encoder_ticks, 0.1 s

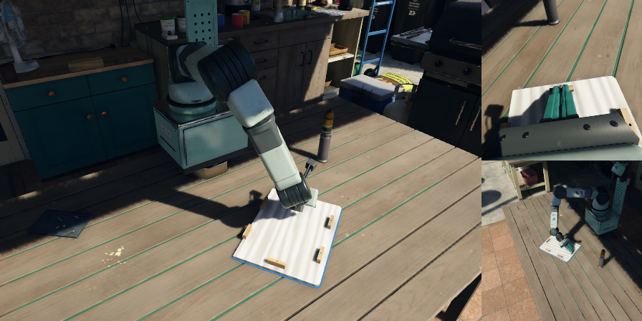R joints 16 71 25 99 22 43 35, 375 140 31, -40 63 -67, 84 54 1, 6. Camera 930 -479 697, -69 47 -55, 56 83 1
2229,2861,2335,3175,2302,2536,2449,6

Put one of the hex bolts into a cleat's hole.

2229,2861,2335,3175,2302,2536,2449,21
